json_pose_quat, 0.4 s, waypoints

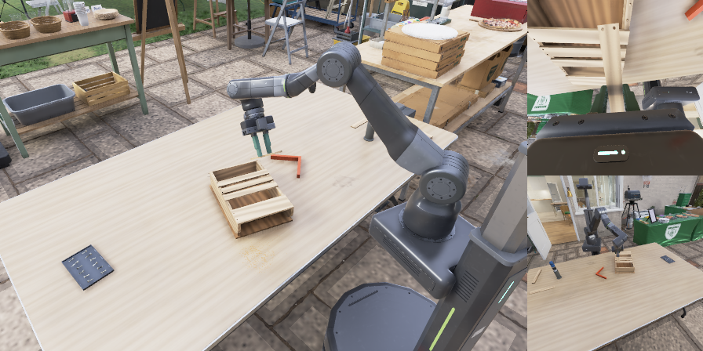R 514 340 950, -61 4 -79, 3 -100 -7, 27. Base. Camera -418 810 1645, 71 -36 -61, -45 -89 0
{"arm": {"position": [0.514, 0.340, 0.950], "rotation": [0.028, -0.947, -0.025, 0.320], "gripper": 0.027}, "base": [0.000, 0.000, 0.000]}

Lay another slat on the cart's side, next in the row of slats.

{"arm": {"position": [0.541, 0.371, 0.940], "rotation": [-0.016, -0.938, -0.271, 0.217], "gripper": 0.000}, "base": [0.000, -0.001, 0.000]}
